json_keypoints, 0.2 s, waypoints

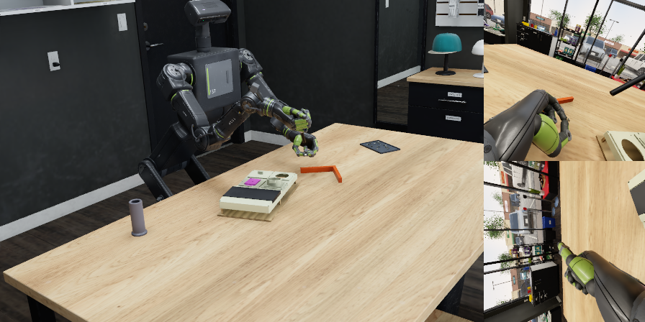R 737 -242 292, 77 60 22, 57 -48 -67, 0, tips 66 95 80, 22 44 79, 5 41 78, -11 40 78, -30 51 79. L 601 -98 64, 44 -69 -57, -86 -51 -5, 0, tips 18 -39 106, 19 -52 108, 7 -44 67, -10 -41 60, -21 -40 54. Base. Camera 1712 -1724 731, -62 71 -32, 76 64 -6
{"right": {"points": [644.7, -314.5, 265.6, 731.2, -237.4, 298.6, 742.5, -246.9, 285.2], "thumb": [66.1, 94.9, 79.8], "index": [21.9, 43.7, 79.1], "middle": [4.6, 40.6, 77.8], "ring": [-11.3, 40.4, 77.8], "little": [-29.8, 50.6, 79.5]}, "left": {"points": [548.0, -15.0, 133.2, 592.7, -102.7, 63.8, 609.9, -92.5, 64.8], "thumb": [17.8, -38.9, 106.0], "index": [19.1, -51.8, 107.9], "middle": [6.5, -43.7, 67.3], "ring": [-10.0, -41.4, 60.0], "little": [-21.2, -40.5, 54.4]}, "base": [0.0, 0.0, 0.000]}

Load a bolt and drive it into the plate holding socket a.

{"right": {"points": [644.7, -314.3, 266.7, 731.2, -237.2, 299.2, 742.5, -246.7, 285.7], "thumb": [64.0, 95.6, 79.5], "index": [21.9, 44.2, 75.8], "middle": [4.6, 41.6, 73.0], "ring": [-11.4, 40.9, 75.7], "little": [-29.6, 50.8, 78.3]}, "left": {"points": [546.6, -18.2, 133.0, 591.3, -106.0, 63.9, 608.5, -95.8, 64.9], "thumb": [18.0, -41.6, 104.6], "index": [19.1, -49.7, 106.7], "middle": [6.5, -43.7, 67.5], "ring": [-10.1, -41.3, 60.1], "little": [-20.9, -40.5, 54.3]}}
